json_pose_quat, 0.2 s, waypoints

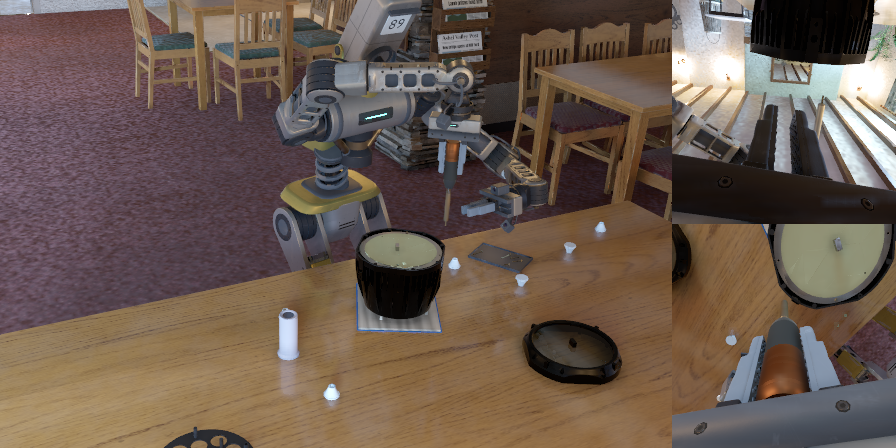R 484 -95 349, 0 0 -100, -78 -63 0, 31. L 444 27 195, -17 -98 -6, 97 -18 14, 13. Base. Camera 1605 -1303 991, -71 56 -44, 61 79 2
{"right": {"position": [0.484, -0.095, 0.349], "rotation": [0.001, 0.902, -0.431, 0.000], "gripper": 0.031}, "left": {"position": [0.444, 0.027, 0.195], "rotation": [0.477, 0.588, 0.427, -0.494], "gripper": 0.013}, "base": [0.000, 0.000, 0.000]}

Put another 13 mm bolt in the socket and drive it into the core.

{"right": {"position": [0.505, -0.124, 0.339], "rotation": [0.001, 0.903, -0.429, 0.001], "gripper": 0.000}, "left": {"position": [0.441, 0.044, 0.182], "rotation": [0.451, 0.677, 0.345, -0.468], "gripper": 0.019}, "base": [0.000, 0.000, 0.001]}
